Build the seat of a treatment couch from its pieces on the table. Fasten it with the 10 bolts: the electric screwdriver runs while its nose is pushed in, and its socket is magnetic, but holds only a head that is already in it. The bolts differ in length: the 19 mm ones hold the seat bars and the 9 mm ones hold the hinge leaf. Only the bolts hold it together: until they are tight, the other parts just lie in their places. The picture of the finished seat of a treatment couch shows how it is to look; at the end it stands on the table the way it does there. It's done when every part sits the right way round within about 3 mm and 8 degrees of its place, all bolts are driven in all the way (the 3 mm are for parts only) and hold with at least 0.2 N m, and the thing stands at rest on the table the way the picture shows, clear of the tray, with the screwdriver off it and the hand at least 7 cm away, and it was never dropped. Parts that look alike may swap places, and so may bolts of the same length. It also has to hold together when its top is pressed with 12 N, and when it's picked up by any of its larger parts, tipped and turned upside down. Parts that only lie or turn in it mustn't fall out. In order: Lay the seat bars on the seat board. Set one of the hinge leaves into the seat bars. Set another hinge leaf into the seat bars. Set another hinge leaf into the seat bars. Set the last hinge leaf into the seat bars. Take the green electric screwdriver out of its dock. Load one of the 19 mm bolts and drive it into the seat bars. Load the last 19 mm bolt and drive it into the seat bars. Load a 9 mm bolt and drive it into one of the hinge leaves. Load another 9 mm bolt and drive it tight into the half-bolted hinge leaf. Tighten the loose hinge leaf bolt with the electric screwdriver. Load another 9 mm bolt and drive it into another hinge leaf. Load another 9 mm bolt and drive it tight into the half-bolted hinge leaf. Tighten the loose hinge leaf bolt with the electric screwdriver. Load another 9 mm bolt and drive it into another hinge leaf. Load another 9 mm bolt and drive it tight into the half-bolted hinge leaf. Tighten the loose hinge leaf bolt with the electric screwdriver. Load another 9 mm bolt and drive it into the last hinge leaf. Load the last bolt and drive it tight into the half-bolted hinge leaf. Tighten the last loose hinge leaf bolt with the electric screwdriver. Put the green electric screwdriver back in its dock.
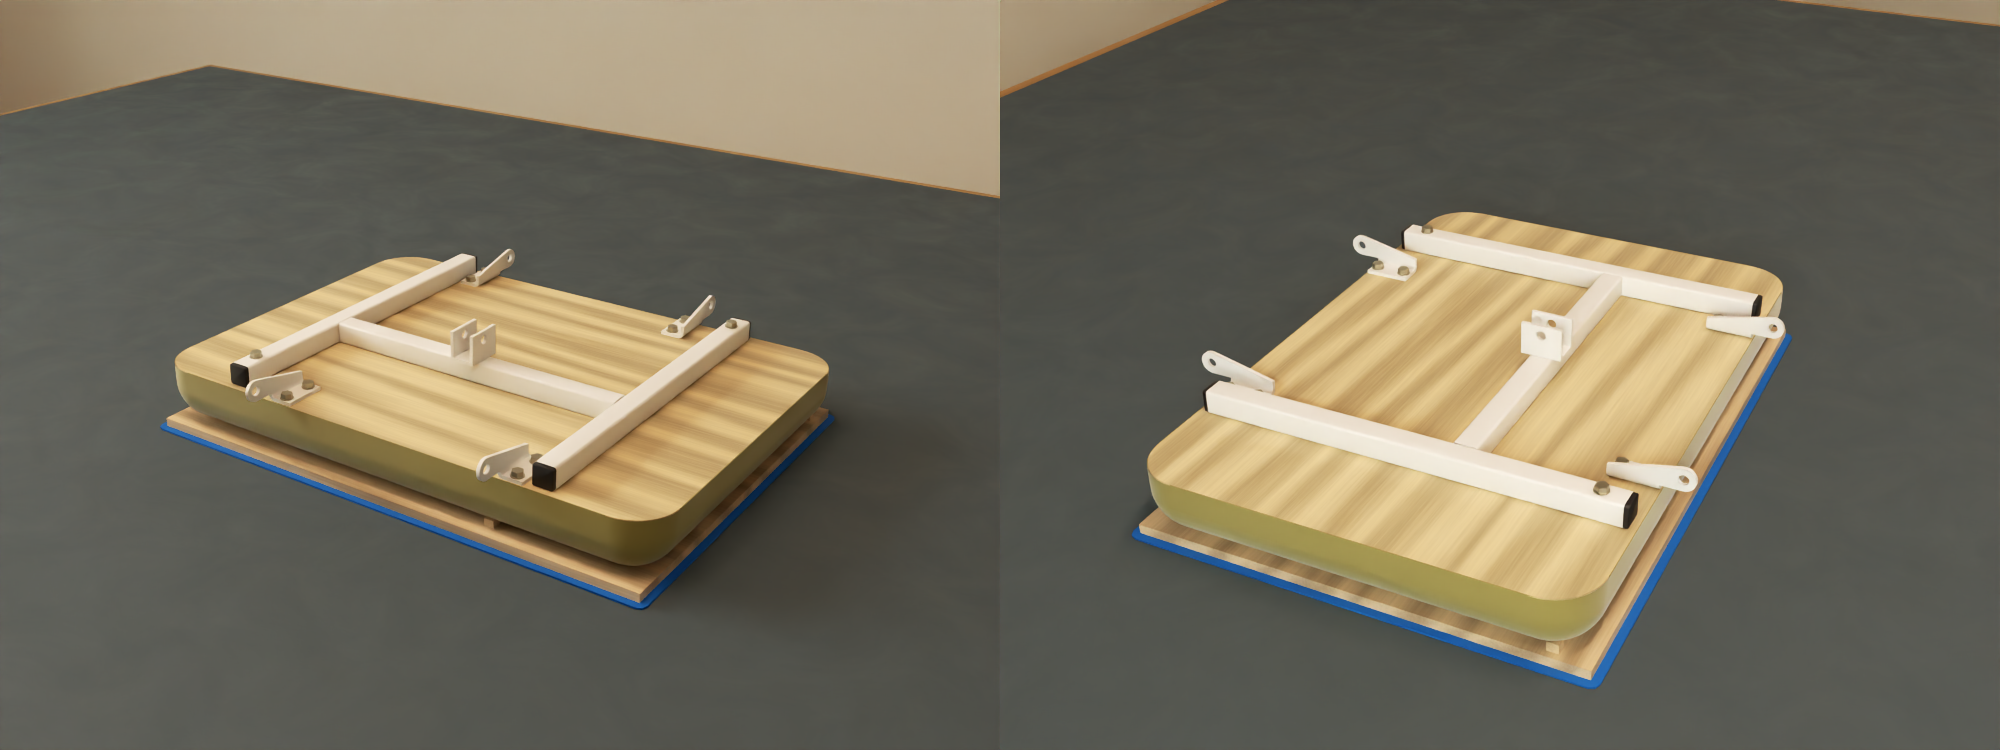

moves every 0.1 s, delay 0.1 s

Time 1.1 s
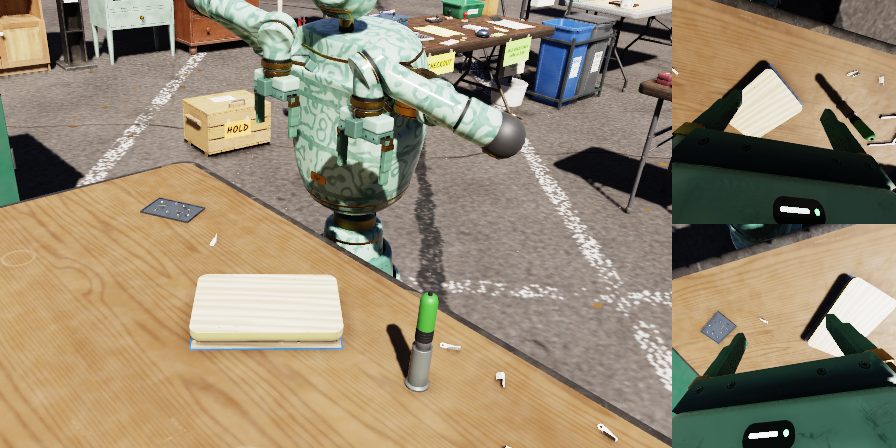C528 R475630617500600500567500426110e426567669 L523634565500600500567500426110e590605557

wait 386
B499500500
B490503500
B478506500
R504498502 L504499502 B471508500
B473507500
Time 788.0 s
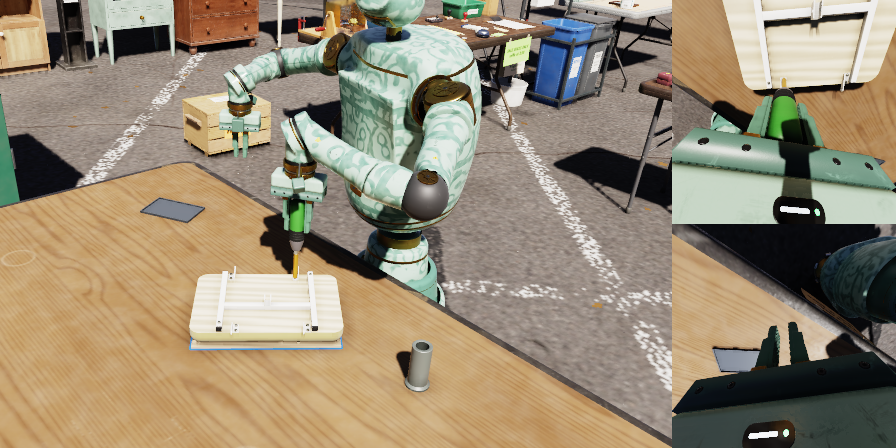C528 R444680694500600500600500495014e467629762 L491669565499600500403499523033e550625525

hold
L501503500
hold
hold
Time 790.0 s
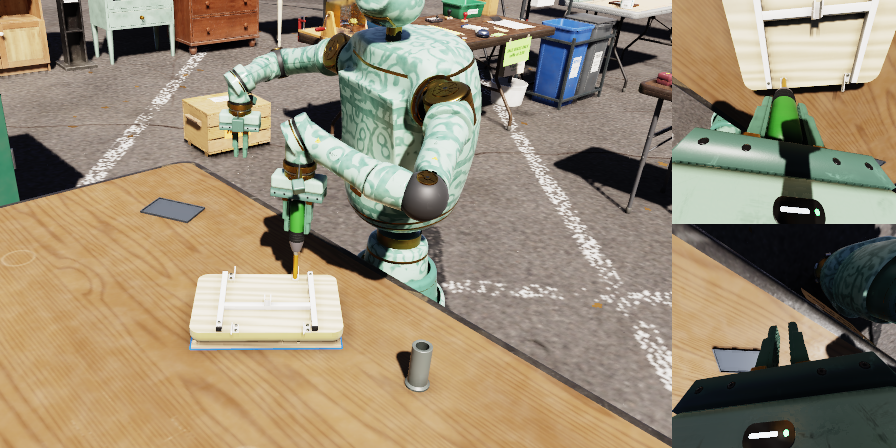C528 R444680694500600500600500495014e467629762 L491670565499600500403499523033e550626525

hold
L501503500
hold
hold
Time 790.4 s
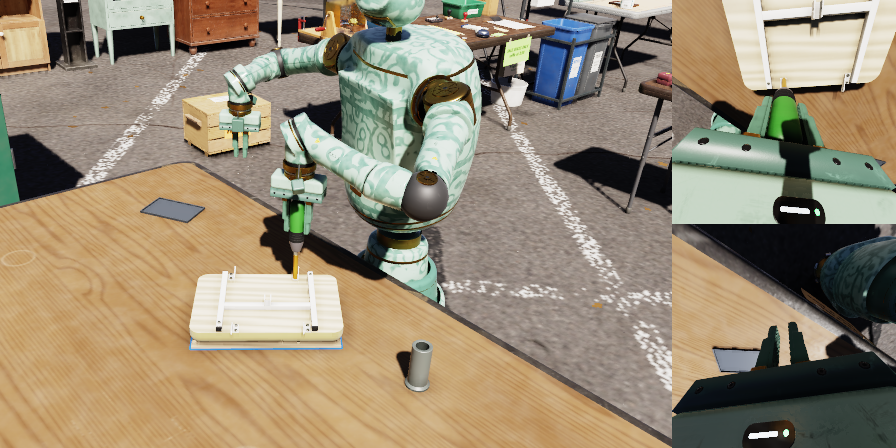C528 R444680694500600500600500495014e467629762 L491670565499600500403499523033e550626525

hold
hold
hold
L500504500
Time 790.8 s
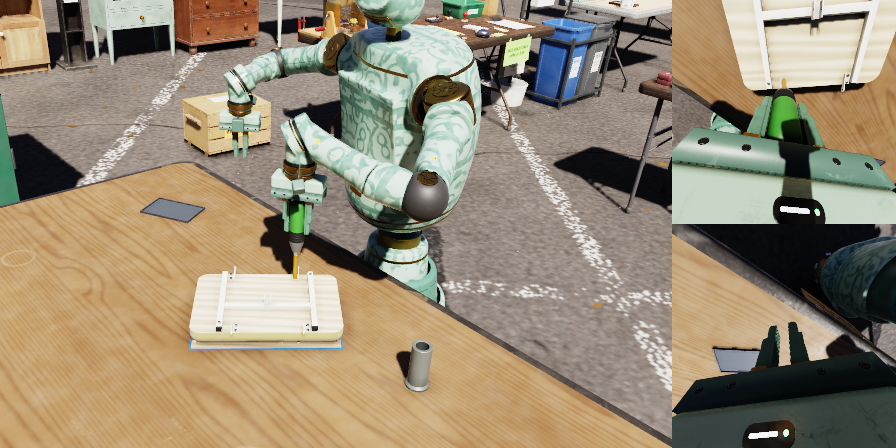C528 R444680694500600500600500495014e467629762 L491670565499600500403499523033e550626525

hold
L501503500
hold
hold
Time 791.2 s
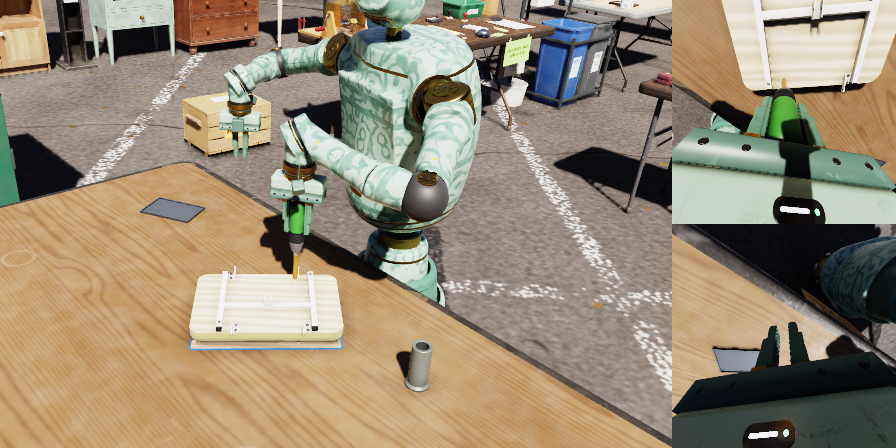C528 R444680694500600500600500495014e467629762 L491670565499600500403499523033e550626525

hold
hold
hold
hold
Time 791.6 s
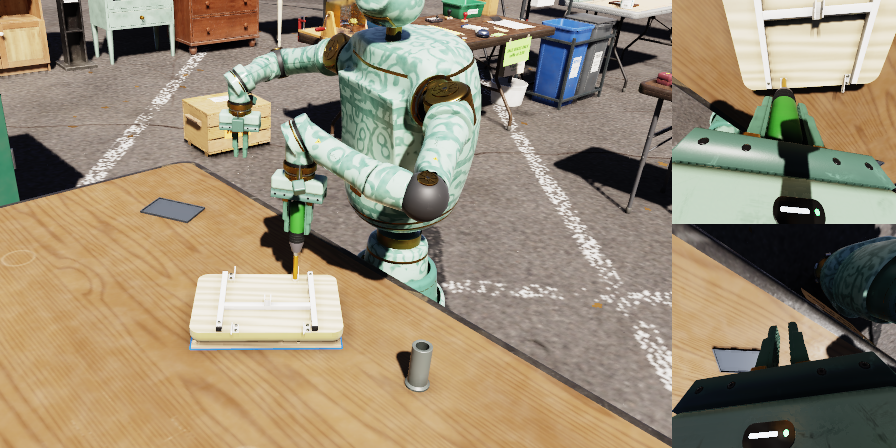C528 R444680694500600500600500495014e467629762 L491670565499600500402499522033e550626525

hold
L500502500
L501497500
L501492500
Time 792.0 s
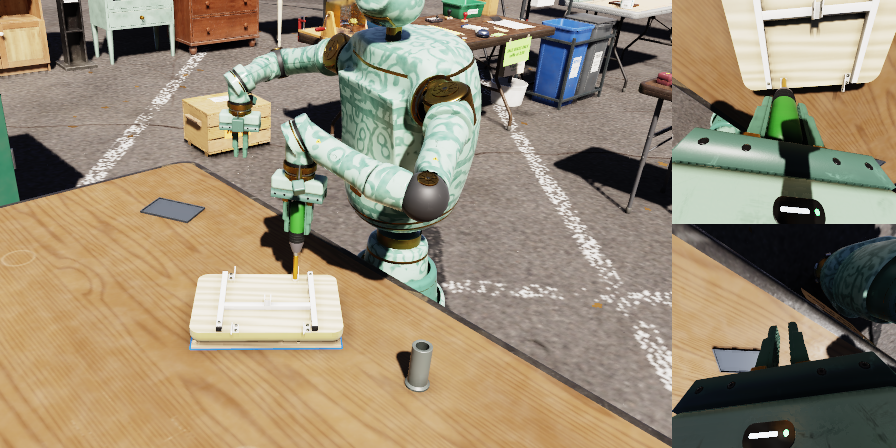C528 R444680694500600500600500495014e467629762 L491670565499600500403499523033e550626525

L501490500
L501487503
L500490510
L499494514
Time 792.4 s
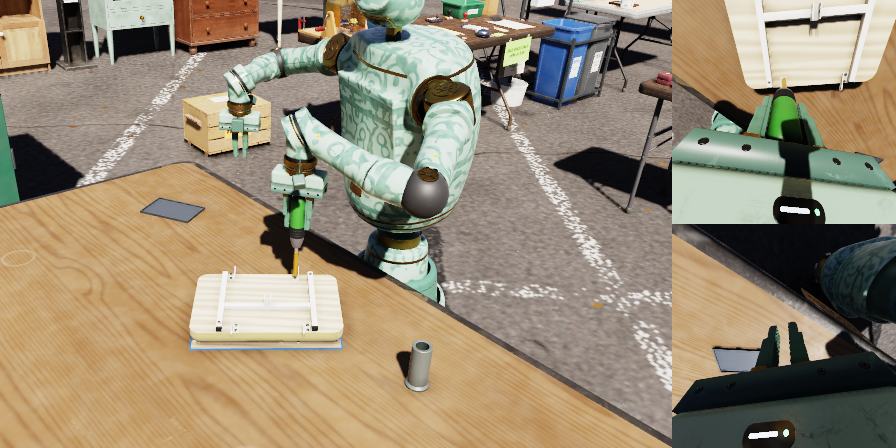C528 R444680694500600500600500495014e467629762 L491667565499600500403499523033e550623524

L500497514
L501498511
L501498506
L500498502
